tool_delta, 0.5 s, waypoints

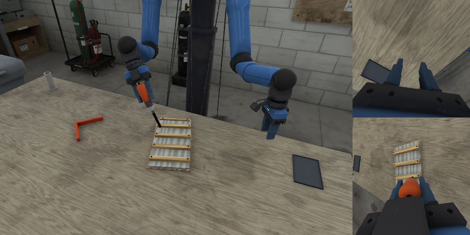R -121 472 802, 33 81 -49, -93 36 -5, 39. L 360 554 686, 0 100 1, -8 0 100, 40. Base. Camera 665, 0 58 82, 100 -1 0

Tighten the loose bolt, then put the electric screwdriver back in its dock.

R439634382478492535463 L500500500 B500500500
